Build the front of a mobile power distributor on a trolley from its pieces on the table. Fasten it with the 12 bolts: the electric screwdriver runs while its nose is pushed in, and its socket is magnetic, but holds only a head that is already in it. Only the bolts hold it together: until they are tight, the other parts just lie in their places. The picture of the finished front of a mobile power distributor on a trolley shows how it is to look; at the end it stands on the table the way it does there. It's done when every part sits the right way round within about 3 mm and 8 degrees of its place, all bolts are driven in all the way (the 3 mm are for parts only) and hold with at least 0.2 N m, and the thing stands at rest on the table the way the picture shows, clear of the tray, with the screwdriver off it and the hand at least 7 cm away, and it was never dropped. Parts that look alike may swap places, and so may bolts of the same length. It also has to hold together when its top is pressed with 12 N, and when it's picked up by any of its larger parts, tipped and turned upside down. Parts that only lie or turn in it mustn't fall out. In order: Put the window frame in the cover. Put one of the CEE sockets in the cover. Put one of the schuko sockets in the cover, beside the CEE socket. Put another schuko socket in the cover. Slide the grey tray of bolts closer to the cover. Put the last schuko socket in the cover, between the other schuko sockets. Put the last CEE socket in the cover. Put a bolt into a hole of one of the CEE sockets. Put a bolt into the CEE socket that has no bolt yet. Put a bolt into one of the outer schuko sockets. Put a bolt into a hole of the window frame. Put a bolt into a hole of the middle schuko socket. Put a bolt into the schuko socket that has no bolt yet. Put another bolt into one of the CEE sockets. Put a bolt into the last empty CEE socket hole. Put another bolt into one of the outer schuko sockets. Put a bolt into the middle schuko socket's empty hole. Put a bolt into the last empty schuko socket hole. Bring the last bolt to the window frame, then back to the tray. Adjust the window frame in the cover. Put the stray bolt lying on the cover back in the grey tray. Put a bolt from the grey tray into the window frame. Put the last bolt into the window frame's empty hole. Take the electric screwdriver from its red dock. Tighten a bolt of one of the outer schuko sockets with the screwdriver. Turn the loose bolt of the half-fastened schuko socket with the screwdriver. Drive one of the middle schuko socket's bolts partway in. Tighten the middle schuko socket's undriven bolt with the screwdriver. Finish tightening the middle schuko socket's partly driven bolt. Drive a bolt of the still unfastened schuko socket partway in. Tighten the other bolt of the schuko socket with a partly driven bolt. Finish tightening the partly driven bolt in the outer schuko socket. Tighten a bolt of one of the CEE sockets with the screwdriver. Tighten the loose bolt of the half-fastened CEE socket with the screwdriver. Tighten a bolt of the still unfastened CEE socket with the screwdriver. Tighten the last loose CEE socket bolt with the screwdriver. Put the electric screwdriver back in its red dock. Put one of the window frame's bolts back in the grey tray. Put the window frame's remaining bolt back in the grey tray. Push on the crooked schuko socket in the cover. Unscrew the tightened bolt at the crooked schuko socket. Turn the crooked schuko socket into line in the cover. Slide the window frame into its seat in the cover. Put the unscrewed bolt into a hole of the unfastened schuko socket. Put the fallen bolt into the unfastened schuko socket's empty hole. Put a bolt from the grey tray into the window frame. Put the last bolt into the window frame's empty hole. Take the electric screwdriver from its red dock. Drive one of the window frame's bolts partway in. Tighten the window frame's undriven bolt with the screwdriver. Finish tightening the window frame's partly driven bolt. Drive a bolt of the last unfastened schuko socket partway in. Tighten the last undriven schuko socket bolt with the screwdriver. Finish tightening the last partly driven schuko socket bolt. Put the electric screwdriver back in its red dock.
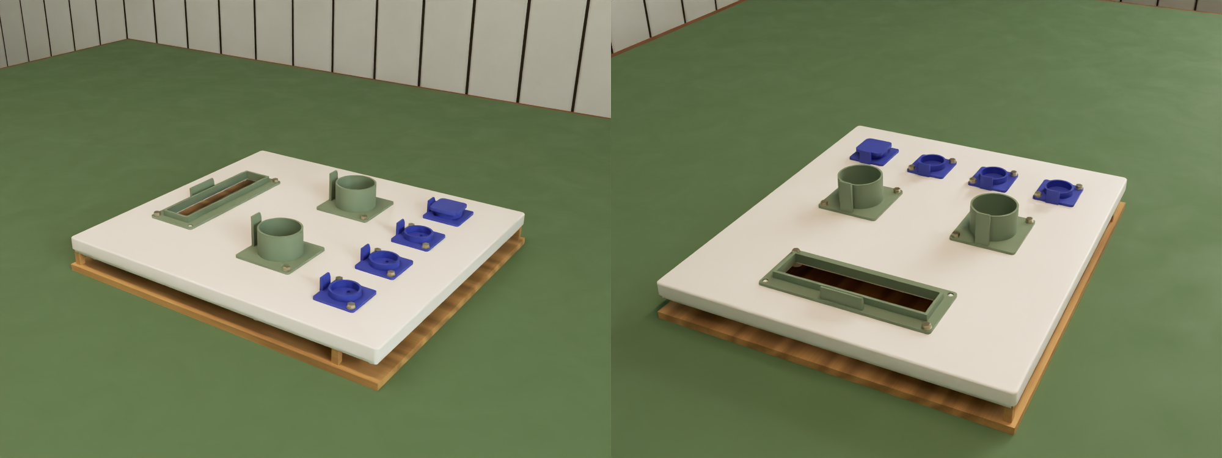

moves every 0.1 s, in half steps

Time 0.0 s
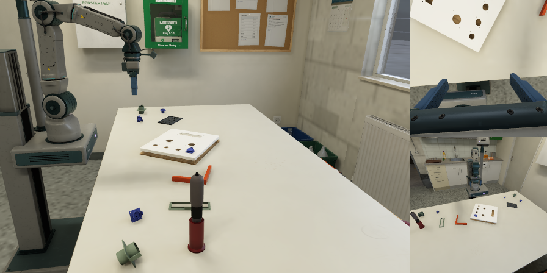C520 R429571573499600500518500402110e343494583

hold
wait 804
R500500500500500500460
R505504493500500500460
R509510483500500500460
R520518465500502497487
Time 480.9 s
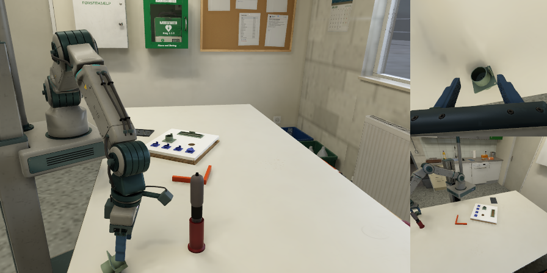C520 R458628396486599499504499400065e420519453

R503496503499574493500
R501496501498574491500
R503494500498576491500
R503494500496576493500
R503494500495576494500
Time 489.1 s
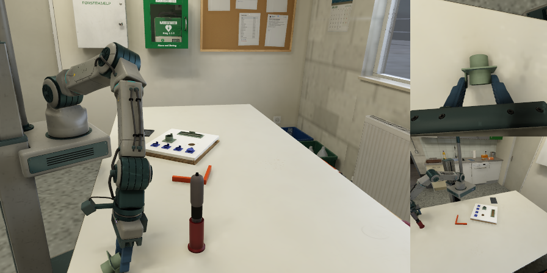C520 R455638394485599493456500590044e443529468

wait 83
R499496501
R499492501
R500484503
R502476509501498499500
R506468524503492497500
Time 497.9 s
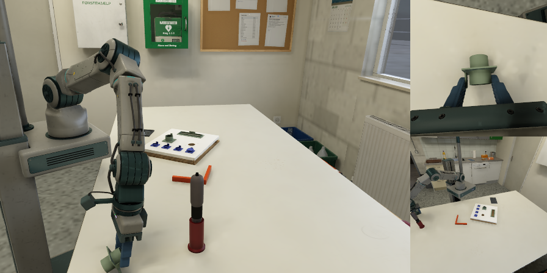C520 R455634396486599493455500589044e443527469

R509466548503484494500
R514466571506476492500
R518472590509470489500
R520476598510466488500
R523480604510464488500
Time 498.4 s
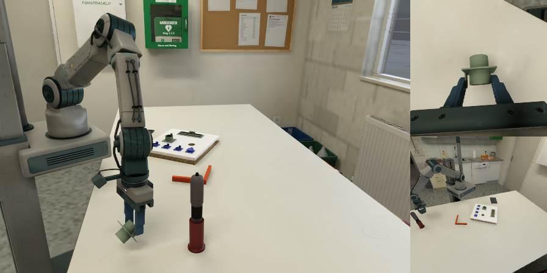C520 R460627416496600497434500576044e439510478

R524482606512464489500e466440526
R524484609515464489500
R523486607515464489500
R521486608516462491500
R521488611514462492500
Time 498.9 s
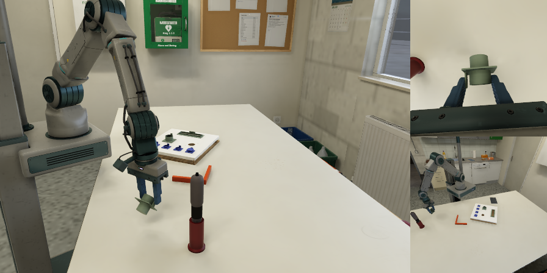C520 R466623444504600509413499550044e431497484

R518490614516464494500
R519490615517464495500
R520490613517464495500
R520490613517462495500
R518490614519462496500
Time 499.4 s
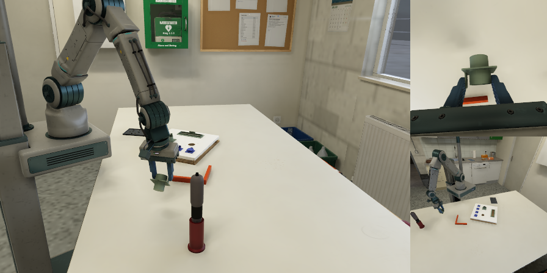C520 R471620474504597524402499518044e429491490

R518490614517464498500
R515492611518464499500
R515494611518462499500
R515496611518462502500
R518496611517464503500
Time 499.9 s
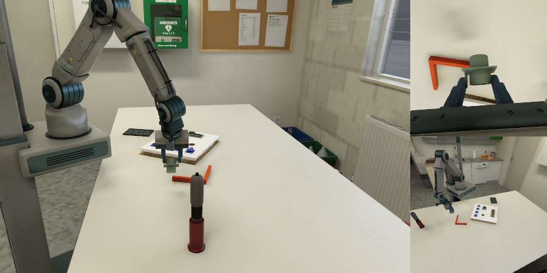C520 R476619503493592539401499484044e432491496

R517496610517464503500e528516518
R516496608517464503500
R514496610517462506500
R515496611517462506500
R517496610515464508500
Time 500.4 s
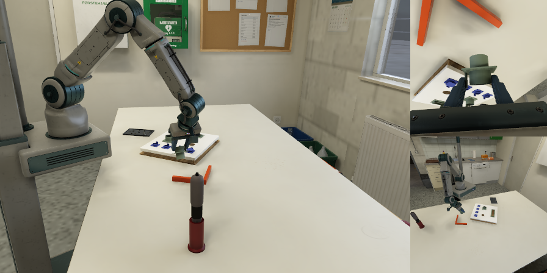C520 R480618532474585546412499452044e441497503

R516498608515464508500
R513502611514464509500
R511504612512462510500
R511502609514462512500
R511504607512464513500
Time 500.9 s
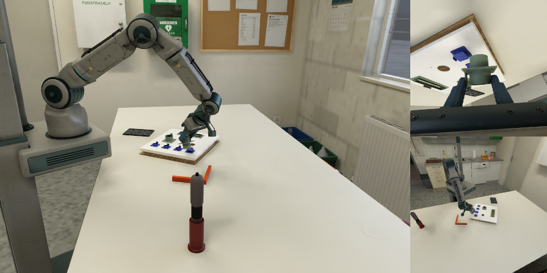C520 R483618560451576543433499426044e453508516

R513506605512464513500
R513510602509464513500e543576561
R513512597508466512500
R511514583507472510500
R507516567505478509500
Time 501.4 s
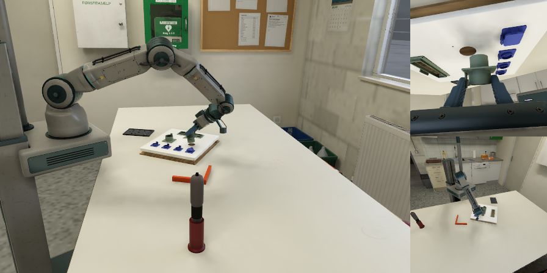C520 R486621583433567532456499410044e463527532

R504516543505486506500
R502514520503492503500
R500508506
hold
hold
hold
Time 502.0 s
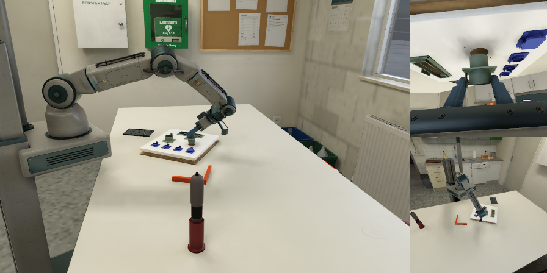C520 R487624589429565528463499407044e465534538

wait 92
R500502500
R500506497
R500508497
R500508497
R499508499
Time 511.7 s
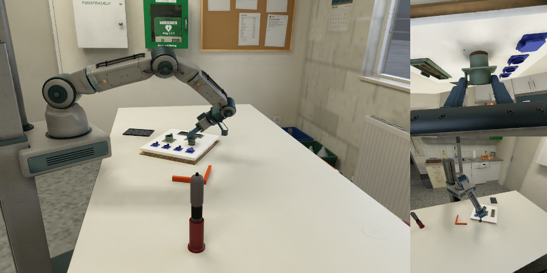C520 R487625588429565528463499407044e465535537

R497506500
R497506500
hold
R500504500501500501500
R501504499503500506500
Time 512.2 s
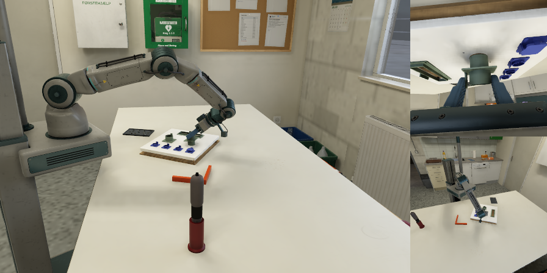C520 R487627588429564528463499407044e465536537

R501504499502500509500
R501502499502500509500
R501500499503500506500
hold
R500500500501500501500
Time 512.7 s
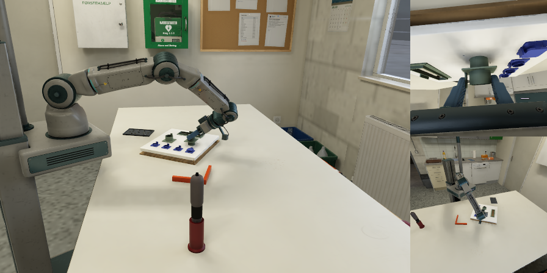C520 R487627588425560530463499407044e467541537

hold
hold
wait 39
R500500500500502503500
R501502499501502504500
R503506497504500507500
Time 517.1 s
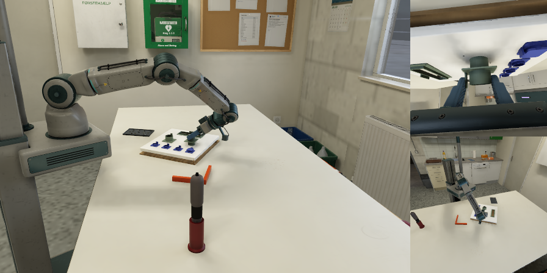C520 R487627588425559530462499408044e467542537

R503510497504500510500
R503514497502500509500
R501518499
R500516500
R500512500
